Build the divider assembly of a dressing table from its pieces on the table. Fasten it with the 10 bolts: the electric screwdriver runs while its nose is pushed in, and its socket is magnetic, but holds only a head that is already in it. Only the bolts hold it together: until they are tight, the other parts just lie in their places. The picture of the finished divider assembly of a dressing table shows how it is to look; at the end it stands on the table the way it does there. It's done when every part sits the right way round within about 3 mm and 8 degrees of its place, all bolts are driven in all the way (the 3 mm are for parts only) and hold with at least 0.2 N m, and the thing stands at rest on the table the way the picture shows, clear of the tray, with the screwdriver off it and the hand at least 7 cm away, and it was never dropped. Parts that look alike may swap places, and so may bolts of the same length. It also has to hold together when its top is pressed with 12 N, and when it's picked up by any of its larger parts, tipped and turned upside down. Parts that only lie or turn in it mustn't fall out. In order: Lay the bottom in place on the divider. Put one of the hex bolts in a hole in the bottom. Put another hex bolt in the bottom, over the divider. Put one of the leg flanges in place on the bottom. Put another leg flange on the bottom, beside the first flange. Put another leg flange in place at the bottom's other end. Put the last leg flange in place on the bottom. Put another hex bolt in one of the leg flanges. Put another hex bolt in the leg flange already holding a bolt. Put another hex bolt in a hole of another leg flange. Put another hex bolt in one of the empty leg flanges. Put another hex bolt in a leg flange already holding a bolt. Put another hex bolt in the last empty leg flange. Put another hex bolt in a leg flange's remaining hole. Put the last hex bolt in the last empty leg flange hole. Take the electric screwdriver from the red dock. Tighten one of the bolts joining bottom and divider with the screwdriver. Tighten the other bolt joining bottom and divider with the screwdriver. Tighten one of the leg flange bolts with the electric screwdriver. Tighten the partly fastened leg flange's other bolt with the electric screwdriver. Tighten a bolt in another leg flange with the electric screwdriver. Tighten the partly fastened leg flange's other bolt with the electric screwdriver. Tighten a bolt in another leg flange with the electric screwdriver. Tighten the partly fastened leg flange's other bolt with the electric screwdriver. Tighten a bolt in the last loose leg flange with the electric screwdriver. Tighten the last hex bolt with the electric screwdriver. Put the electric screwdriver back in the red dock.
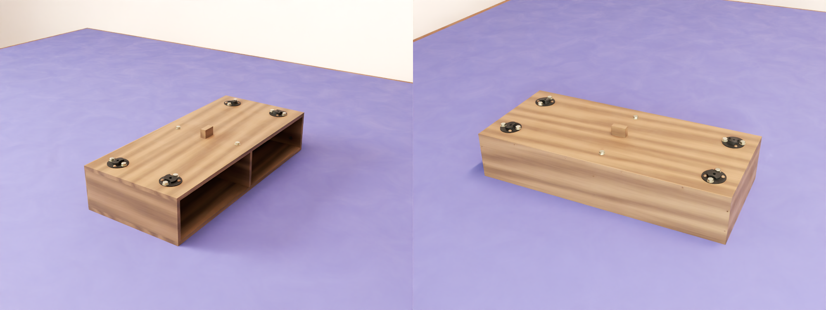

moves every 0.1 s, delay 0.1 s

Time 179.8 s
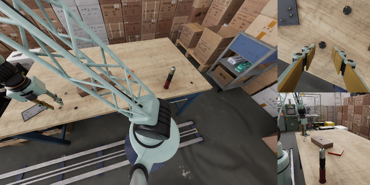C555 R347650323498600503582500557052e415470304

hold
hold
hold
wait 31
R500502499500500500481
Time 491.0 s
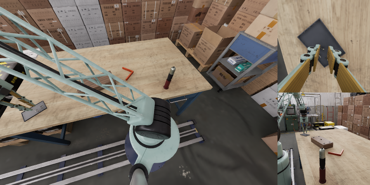C555 R299651321503600500492500600025e389496303

R503500502502463495500
R504500502503463496500
R504501501504464496495
R503503502504465496500
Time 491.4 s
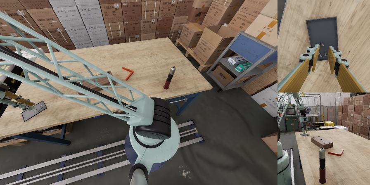C555 R300650322509599506441500581028e387497301

R502505501504469497500
R501505501504474498500
R501506501503481499500
R501506500502487500500
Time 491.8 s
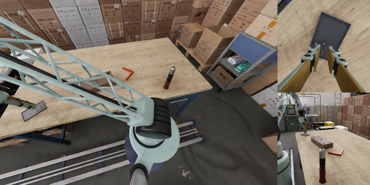C555 R301652323509599514413501550022e387497297

R500503500501493500500
hold
R500501500
hold
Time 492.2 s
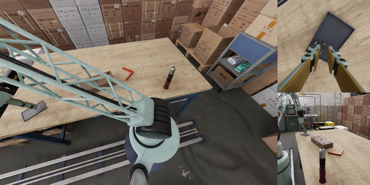C555 R301653323507598518406500534022e387497295

hold
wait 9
R500500500500500500489
R500502500
R500506500
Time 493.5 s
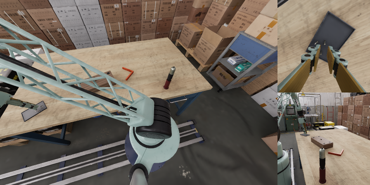C555 R301654323507598518406500535022e387497296

R500510500
R500510500
R500508499500499500500
R500505499
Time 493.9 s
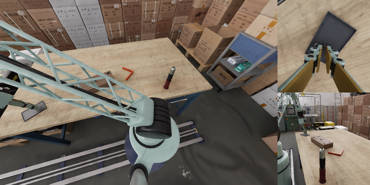C555 R301657323507598518406500535011e385498296

R500504500
R500504500
R500503500
hold
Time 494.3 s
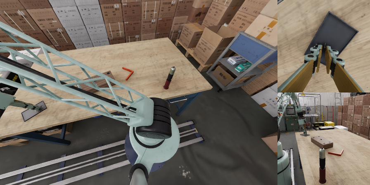C555 R301659322507598518406500534011e385499296

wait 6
R499501500
hold
hold
hold
hold
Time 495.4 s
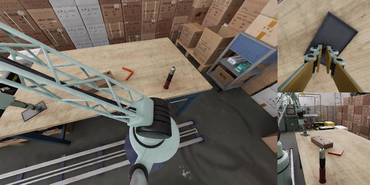C555 R301659322507598518406500534011e384500296

hold
hold
hold
hold
hold
hold
hold
hold
R500501500500500500494
R500501500500500500494
R500501500500500500494
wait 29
R501494501501501500500
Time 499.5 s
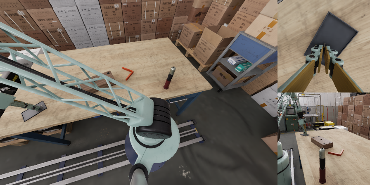C555 R301659322507598518406500534006e384500296

R502485502502501500500
R510475507506502497500
R520470514511504493500
R531473521514505490500
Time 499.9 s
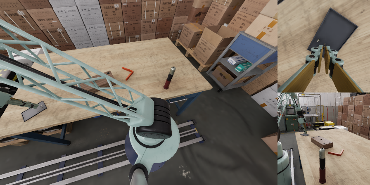C555 R303653324508597521406500535006e387496294

R538478527517506489500
R543484531518507488500
R545487531519507487500
R546491532520507486500
